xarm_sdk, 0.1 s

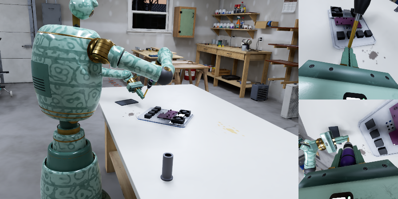R 507 -179 206, 4 50 -86, -6 -86 -50, 32. L 513 -96 83, -6 -82 -57, -100 7 0, 2. Base. Camera -716 -1223 557, 72 63 -28, 66 -75 4
right.set_servo_cartesian([506.7, -178.8, 206.4, -149.8, -0.2, -4.2])
right.set_gripper_position(244)
left.set_servo_cartesian([512.5, -96.1, 83.0, 179.5, -55.2, -93.8])
left.set_gripper_position(13)
base.move(0.0, 0.0, 0.0)

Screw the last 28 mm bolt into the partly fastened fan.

right.set_servo_cartesian([506.0, -176.8, 202.4, -149.8, -0.1, -4.3])
right.set_gripper_position(1)
left.set_servo_cartesian([512.2, -98.3, 86.7, 179.7, -55.9, -94.0])
left.set_gripper_position(3)
base.move(0.1, 0.2, 0.0)
